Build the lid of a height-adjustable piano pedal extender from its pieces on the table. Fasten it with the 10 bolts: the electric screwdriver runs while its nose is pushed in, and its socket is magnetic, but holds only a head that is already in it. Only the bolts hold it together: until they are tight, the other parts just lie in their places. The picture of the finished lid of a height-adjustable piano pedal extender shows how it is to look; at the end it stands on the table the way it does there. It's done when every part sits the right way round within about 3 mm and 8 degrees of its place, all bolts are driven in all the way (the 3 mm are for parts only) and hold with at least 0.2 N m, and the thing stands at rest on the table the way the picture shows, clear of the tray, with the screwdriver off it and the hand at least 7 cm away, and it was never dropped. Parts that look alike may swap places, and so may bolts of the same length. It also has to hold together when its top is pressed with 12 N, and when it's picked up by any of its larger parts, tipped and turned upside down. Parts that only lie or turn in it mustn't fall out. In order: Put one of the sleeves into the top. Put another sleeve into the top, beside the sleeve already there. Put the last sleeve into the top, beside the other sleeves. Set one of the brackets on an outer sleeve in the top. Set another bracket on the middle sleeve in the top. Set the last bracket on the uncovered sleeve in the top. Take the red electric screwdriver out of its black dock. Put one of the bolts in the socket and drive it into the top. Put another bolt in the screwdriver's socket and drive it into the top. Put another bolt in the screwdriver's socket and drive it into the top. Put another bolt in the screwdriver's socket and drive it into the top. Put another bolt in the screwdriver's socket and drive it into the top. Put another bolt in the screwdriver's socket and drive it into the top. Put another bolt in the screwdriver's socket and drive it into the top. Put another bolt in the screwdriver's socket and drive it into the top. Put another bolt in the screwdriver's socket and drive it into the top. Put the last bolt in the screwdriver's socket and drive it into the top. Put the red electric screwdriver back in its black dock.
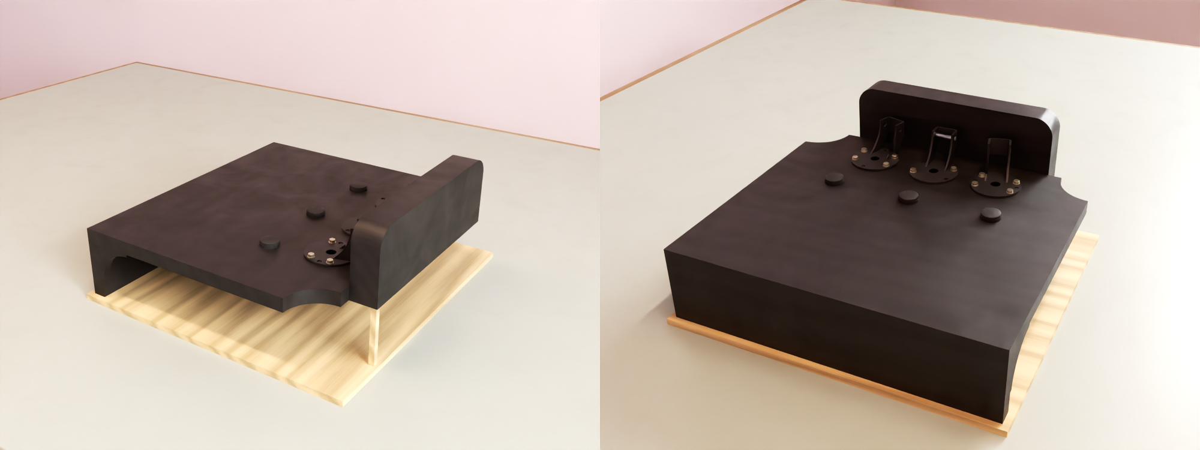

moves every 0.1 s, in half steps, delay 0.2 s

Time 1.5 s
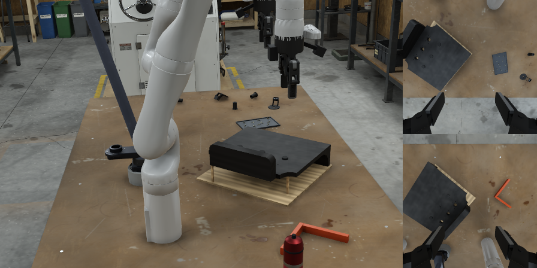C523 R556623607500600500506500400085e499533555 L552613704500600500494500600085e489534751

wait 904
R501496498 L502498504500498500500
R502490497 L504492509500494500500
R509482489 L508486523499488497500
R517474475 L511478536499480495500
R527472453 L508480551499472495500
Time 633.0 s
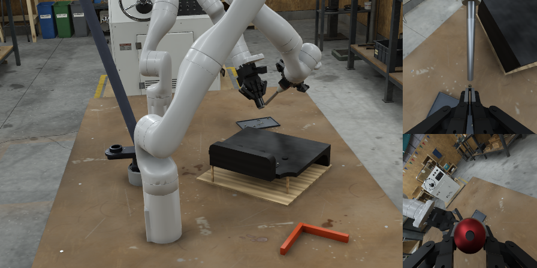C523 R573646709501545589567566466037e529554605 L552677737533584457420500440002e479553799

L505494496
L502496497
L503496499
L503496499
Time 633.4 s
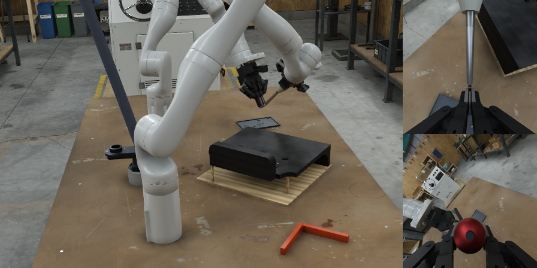C523 R573646709501545589567566466037e529554605 L552676736533584457420500440002e479552797

L503496499
hold
L501498498
L501496498
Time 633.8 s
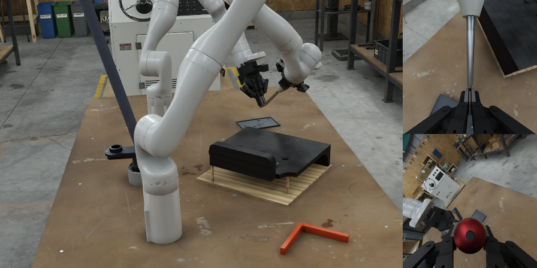C523 R573646709501545589567566466037e529554605 L553675736533584457420500440002e479552797

L499496497501498498500
L499498497503496495500
L500502496503494495500
L502502497503494495500
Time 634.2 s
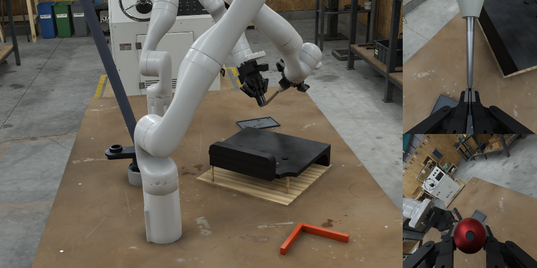C523 R573646709501545589567566466037e529553604 L553675735533584458421501439002e478551796

L504500500500502500500
L505498503496510507500
L505498503491512511500e508534542
L499498502491512511500
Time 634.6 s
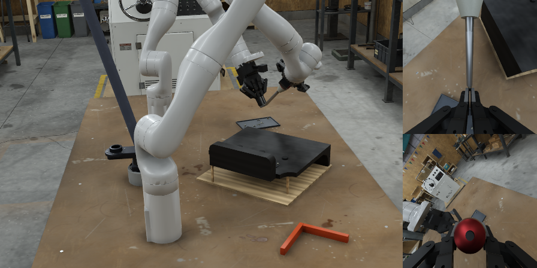C523 R573646709502545589567566466037e528553604 L553675735536584460422504437002e479550794

L497500501495506504500
L499500497499498497500
R503498499499500502500 L499500497503494495500
R500498500 L500500500505492496500
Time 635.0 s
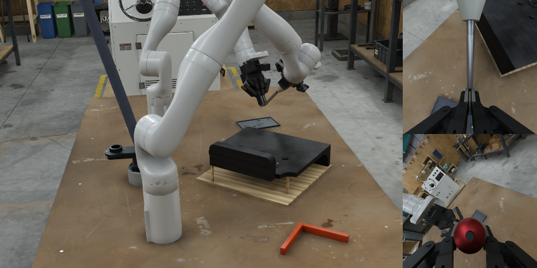C523 R573646709501545589567566466037e528553605 L553675735528584454418496444002e480555800

L498500499502496497500
hold
R500498500 L500500500500500500500
hold
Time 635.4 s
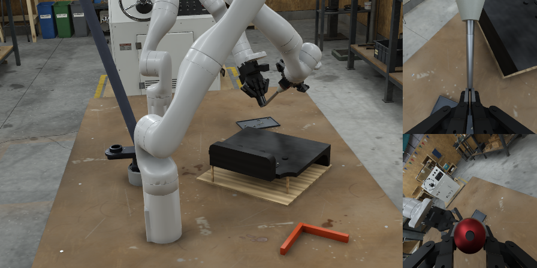C523 R573646709501545589567566466037e528554605 L553675735532584457420500440002e479552798

hold
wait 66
L500502500500500500504
hold
hold
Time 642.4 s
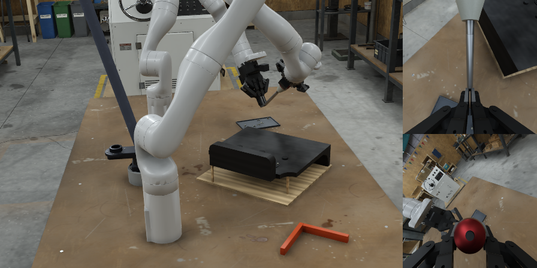C523 R573646709501545589567566465037e528554605 L553675735532584457420500440002e479552798

hold
hold
R502494497 L497500501
R504490493501500498500 L496504502500498500500
R506482481499496495500 L494508506498492503500
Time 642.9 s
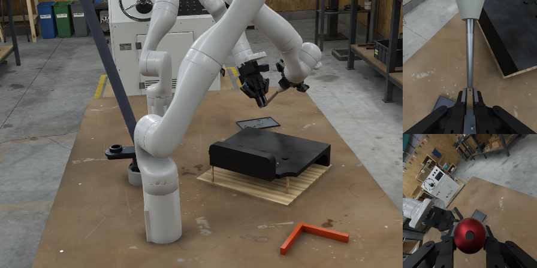C523 R573646709501545589567566465037e528554605 L553675735532584457420500440010e479553798

R505474466495490493500 L494510510496488507500
R507462451492486486500 L495510509494480510500
R502458439490482481500 L495508509492474514500
R495462428490478478500 L494506506491470516500
